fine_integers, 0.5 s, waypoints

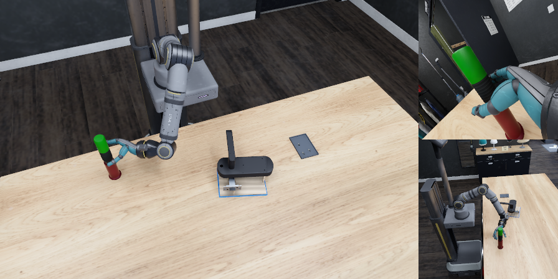R 405 -335 894, 24 -95 -19, -96 -26 8, 61, tips 13 3 104, 20 76 105, 5 76 105. Base. Camera 1124 -217 1789, -58 22 -79, 35 94 0
40526,-33516,89372,15786,-11272,12198,6100,1265,259,10424,1958,7606,10550,527,7631,10513,0,0,0

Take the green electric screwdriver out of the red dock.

41330,-36775,89390,15808,-11257,12216,6142,1278,225,10422,1956,7625,10549,524,7649,10515,0,-46,0
